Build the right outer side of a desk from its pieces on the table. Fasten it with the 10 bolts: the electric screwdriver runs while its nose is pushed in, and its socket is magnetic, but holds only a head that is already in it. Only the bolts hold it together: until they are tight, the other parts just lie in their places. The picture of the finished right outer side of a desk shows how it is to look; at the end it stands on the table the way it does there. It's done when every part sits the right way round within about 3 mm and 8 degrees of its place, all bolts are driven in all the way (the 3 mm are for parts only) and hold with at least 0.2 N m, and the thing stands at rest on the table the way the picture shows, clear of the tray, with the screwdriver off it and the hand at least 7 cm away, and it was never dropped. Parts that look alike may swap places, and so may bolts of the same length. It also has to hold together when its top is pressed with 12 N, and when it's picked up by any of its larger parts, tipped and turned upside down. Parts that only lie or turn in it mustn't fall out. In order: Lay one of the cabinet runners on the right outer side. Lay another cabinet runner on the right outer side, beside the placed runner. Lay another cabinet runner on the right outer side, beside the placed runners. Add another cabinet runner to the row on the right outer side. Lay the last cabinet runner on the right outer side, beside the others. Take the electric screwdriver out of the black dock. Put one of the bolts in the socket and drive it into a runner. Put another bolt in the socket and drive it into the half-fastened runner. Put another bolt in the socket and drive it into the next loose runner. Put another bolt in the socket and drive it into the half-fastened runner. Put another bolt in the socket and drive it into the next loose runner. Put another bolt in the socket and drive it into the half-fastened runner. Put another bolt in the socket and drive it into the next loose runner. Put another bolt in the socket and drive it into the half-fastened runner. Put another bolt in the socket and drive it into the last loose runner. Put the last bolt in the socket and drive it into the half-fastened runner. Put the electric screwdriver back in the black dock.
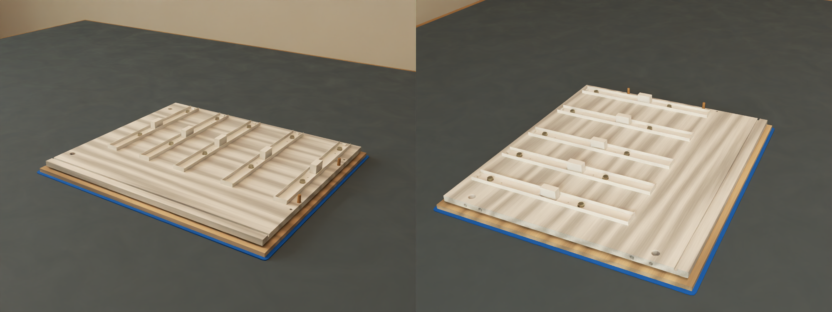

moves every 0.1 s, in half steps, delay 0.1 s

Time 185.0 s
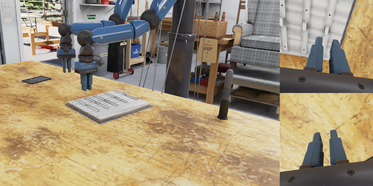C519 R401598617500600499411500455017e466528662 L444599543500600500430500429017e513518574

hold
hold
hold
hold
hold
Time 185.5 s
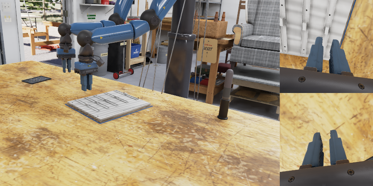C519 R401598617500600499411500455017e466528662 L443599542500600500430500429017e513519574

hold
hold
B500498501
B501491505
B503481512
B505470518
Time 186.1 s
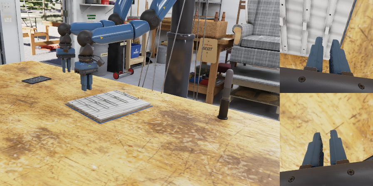C519 R400598616500600499411500454017e463528663 L443599543500600500431500428017e512519577

B507460524
B509452529
B510446532
B511443534
B511440537
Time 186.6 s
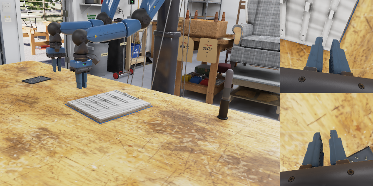C519 R383598619501600499417500444017e441528672 L434599551500600500439500420017e499519591

B511439538
B511441536
B511445534
B510449531
B508456527
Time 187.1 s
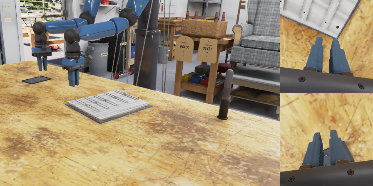C519 R363598618501600499426500433017e415528679 L423599558500600500451500413017e483519607

L503500497 B506465522
B504475516
B502485509
hold
hold
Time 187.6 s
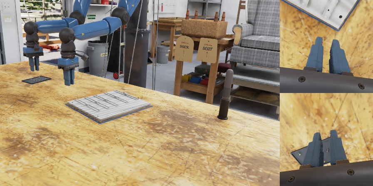C519 R356599617501600499429500429017e404528680 L419599560500600500455500411017e476519612

hold
hold
hold
hold
hold
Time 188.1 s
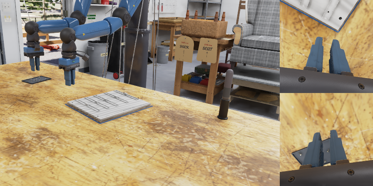C519 R357598617501600499429500430017e405528680 L420599560500600500455500411017e476519612

hold
hold
hold
hold
hold
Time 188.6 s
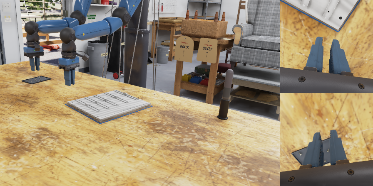C519 R357598617501600499429500430017e404528680 L420599560500600500455500411017e476519612

hold
hold
hold
hold
hold
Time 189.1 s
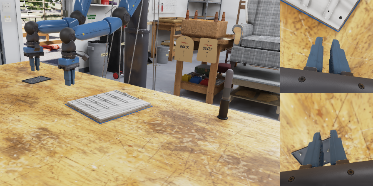C519 R357598617501600499429500430017e404528680 L420599560500600500455500411017e476519612

hold
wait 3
L503498500500500500540
L511496498500496500540
L524494497500490500540
L544490495500480500540
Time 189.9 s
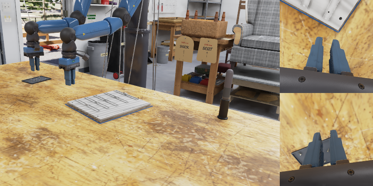C519 R357598617501600499429500430017e404528680 L422598559500600500457500410026e479520613

L563484494500472500532
L581480490500466500500
L592480488500462500500
L598480488500458500500
L600478487500458500500
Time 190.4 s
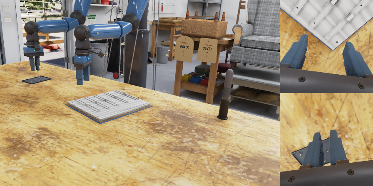C519 R357598617501600499429500430017e404528680 L442594556500600500487500401066e494528619

L600478487501458499500
L598478488500460497500
L598478485499460499500
L598478485500458500500
L600478487501458499500
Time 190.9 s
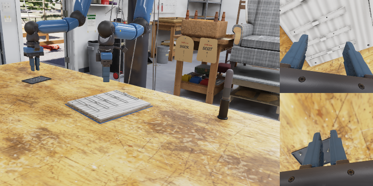C519 R357598617501600499429500430017e404528680 L470587552499600500527500404066e505532625

L600478487501458499500
L599478490501458499500
L598478488499458499500
L598476488499458499500
L598476488501460499500
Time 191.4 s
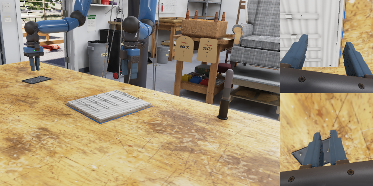C519 R357598617501600499429500430017e404528680 L497581549499600500563500422066e512532627

L598476485501460499500
L598478485500458497500
L598478485499458499500
L595478485500458500500
L597478487501458499500
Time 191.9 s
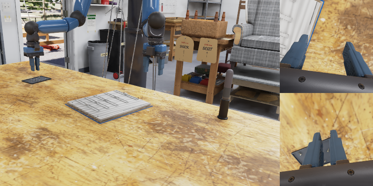C519 R357598617501600499429500430017e404528680 L524575544499600500588501453066e518531622

L600476487500460497500
L598476488499460499500
L597476490500458500500
L597476487501458499500
L598478485500460497500
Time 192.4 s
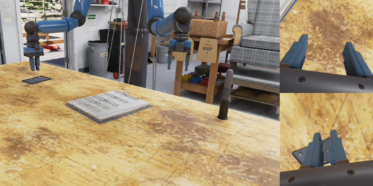C519 R357598617501600499429500430017e404528680 L551568541499600500600501491066e527527613

L600478487499460499500
L598478488500458500500
L598478488500458500500
L597476487499460499500
L595476488499460499500
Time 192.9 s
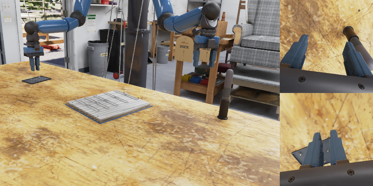C519 R357598617501600499429500430017e404528680 L579563536499600500595501531066e541519603

L592478488501460499500
L578482490501466499500
L561488492499474499500
L538494494499484499500
L519496496500492500500
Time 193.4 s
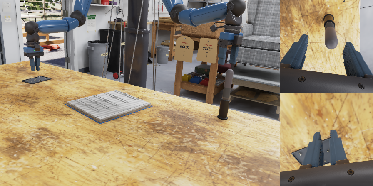C519 R357598617501600499429500430017e404528680 L600558533500600500581500559066e553509596

L507498499
hold
L500498500499500499500
hold
L499500501
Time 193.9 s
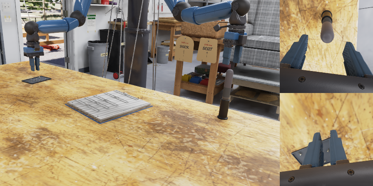C519 R357598617501600499429500430017e404528680 L602558533500600500579500561066e554508596

hold
hold
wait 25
L501500501500500500484
L501504501
L501510501
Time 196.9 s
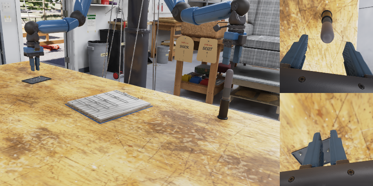C519 R357598617501600499429500430017e404528680 L602558533500600500579500561066e553509596

L503518500
L503526500
L503536500
L503548500
L501554499
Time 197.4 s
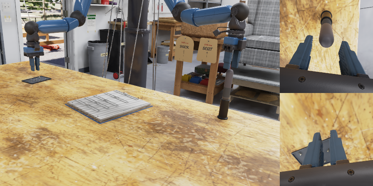C519 R357598617501600499429500430017e404528680 L602566533500600500579500561050e554509596

L500554500500500500500
L499550501
L500546500
L500538500
L499528501
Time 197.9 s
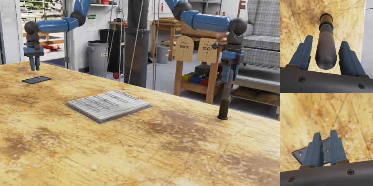C519 R357598617501600499429500430017e404528680 L602580533500600500579500561050e555507595

L500518500
L500510500
L500504500
hold
hold
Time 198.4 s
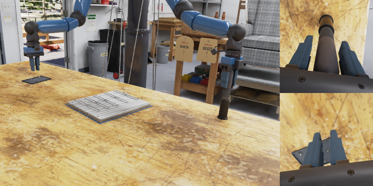C519 R357598617501600499429500430017e404528680 L602584533500600500579500561050e555506595

L501500501500500500460
L501500501500500500460
L500498500500500500460
hold
L500500500500500500463
hold
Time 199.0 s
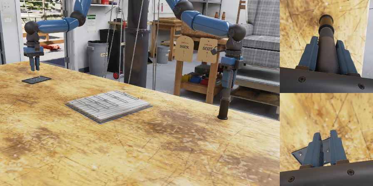C519 R357598617501600499429500430017e404528680 L602584533500600500579500561031e555506594

hold
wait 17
L500498500
L500494500
L501486501
L501474501
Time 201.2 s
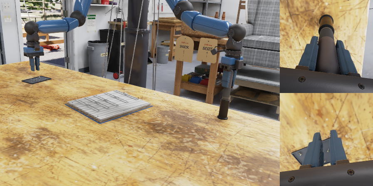C519 R357598617501600499429500430017e404528680 L602583533500600500579500561031e555507595

L499458501
L499448501
L499440501
L500432500
L501432499
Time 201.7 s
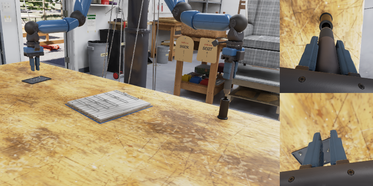C519 R357598617501600499429500430017e404528680 L602571533500600500579500561031e553509596

L501438499
L500450500
L499466501
L500480503
hold
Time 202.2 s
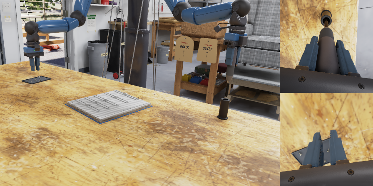C519 R357598617501600499429500430017e404528680 L602558533500600500579500561031e554508596

L500496500
hold
hold
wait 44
R499500501500502500540
R497502506500506500540
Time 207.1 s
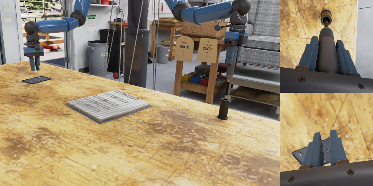C519 R357598617501600499429500430017e404528680 L602557533500600500579500561031e554508596

R494504511500514500540
R489506518500526500540
R482510525500536500540
R478514532500548500540
R475516537500556500540
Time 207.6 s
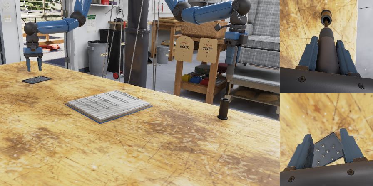C519 R353601623501600499412500453064e404529683 L602557533500600500579500561031e554508596

R473516539501558501530
R473516539501558501500
R474516540500558500500
R476516539500558500500
R479514533500550500500
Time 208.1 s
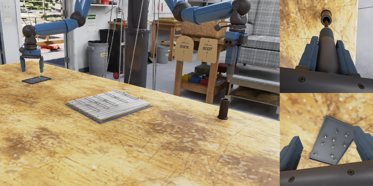C519 R346605633500600500400500508094e403530687 L602557533500600500579500561031e554508596

R482512528500542500500
R486508521501530501500
R490504512501518501500
hold
R499500501
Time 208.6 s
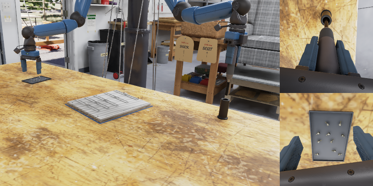C519 R343608638500600500406500533094e402530688 L602557533500600500579500561031e554508596

R501500501500500500500
hold
hold
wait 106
R499500501500498500460
R497500500500492500460
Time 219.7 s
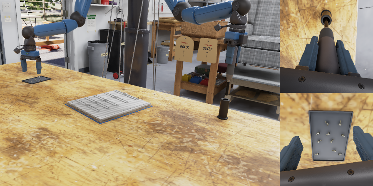C519 R343608638500600500405500532094e402530688 L602557533500600500579500561031e554508596

R497502500499484501460
R497504500497472503500
R494504500497460503460
R493504501497452503460
R493504501497444506460
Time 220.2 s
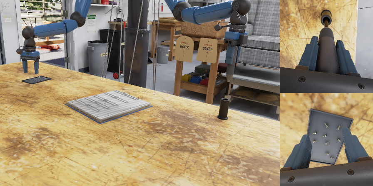C519 R342609638498600498400498502054e403530689 L602557533500600500579500561031e554508596

R493506501497442506460
R492506500498442507460
R493506501498442507500
R493506501498442507500
R493506501500442508500
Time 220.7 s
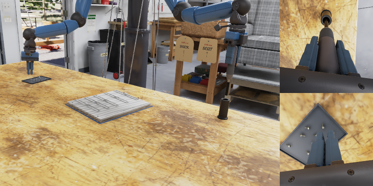C519 R340610638494600494415491448007e403530690 L602557533500600500579500561031e554508596

R493506501500440508500
R492506500500442508500
R492506500500442508500
R492506500503442509500
R492506500502442511500
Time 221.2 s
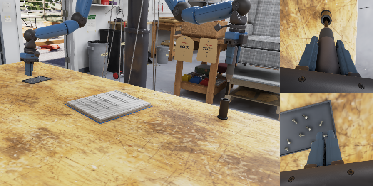C519 R338612638490599490457487411007e404531691 L602557533500600500579500561031e554508596

R492504500502442511500
R493504501504442510500
R493506501502442511500
R493506501502442511500
R493506501504442510500
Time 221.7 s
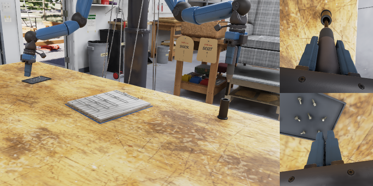C519 R335614638486598486513488402007e404531692 L602557533500600500579500561031e554508596

R493506501504444513500
R492506500504444513500
R493504501504446513500
R493504501504452513500
R496504501504460510500
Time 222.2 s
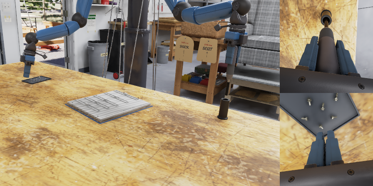C519 R333615638483597482561496421007e405531692 L602557533500600500579500561031e554508596

R497502500504474507500
R499500501501486504500
R500500500501492501500
hold
hold
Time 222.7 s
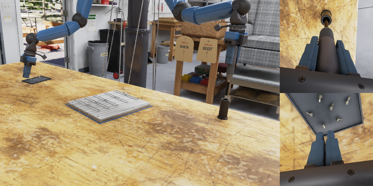C519 R333615638482597481572500431007e404531692 L602557533500600500579500561031e554508596

hold
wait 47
R499502501500498500500
R499506501500492500500
R499510499500486500500
R499512499499482501500
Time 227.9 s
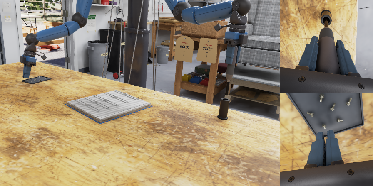C519 R333617637483597481576500435007e404531692 L602557533500600500579500561031e554508596

R500516500499482501500
R499516501500486500500
R497512500500492500500
R500508500
R500504500
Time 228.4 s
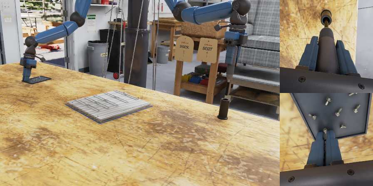C519 R333620637485596478583501444007e402530691 L602557533500600500579500561031e554508596

hold
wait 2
R500502500500500500503
R500502500500500500503
R500502500500500500493
hold
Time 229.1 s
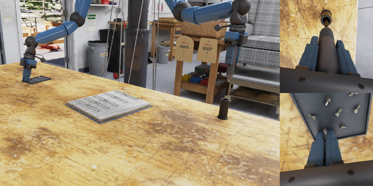C519 R333620637485596479583501444010e401530691 L602557533500600500579500561031e554508596

hold
hold
hold
hold
hold
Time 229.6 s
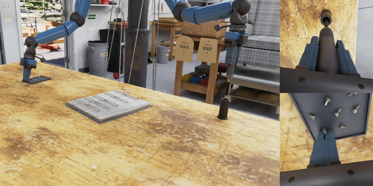C519 R333620637485596479583501444001e401530691 L602557533500600500579500561031e554508596

hold
hold
hold
hold
hold
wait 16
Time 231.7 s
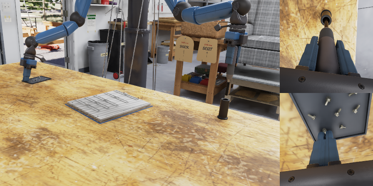C519 R333620637485596479583501444002e401530691 L602557533500600500579500561031e554508596

hold
hold
hold
hold
hold
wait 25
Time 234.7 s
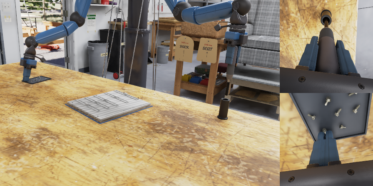C519 R333620637485596479583501444002e401530691 L602557533500600500579500561031e554508596

hold
L496496501
R500496503 L489498502500502500500
R501488501500498500500 L477502502500506503500
R506480497499492501500 L460504504501510504500
R516478491498484504500 L443508506500514506500
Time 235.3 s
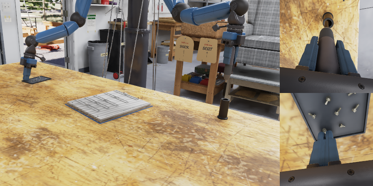C519 R334618637485596478584501446002e403531692 L597558534498600501582501557031e551510597

R526480484498472510500 L428512504501520507500
R538486479498460513500 L418514505501522507500
R546494471497450517500 L411514507500524508500
R551498467496444520500 L411514507500524511500
R554500467496444523500 L411514507500524511500
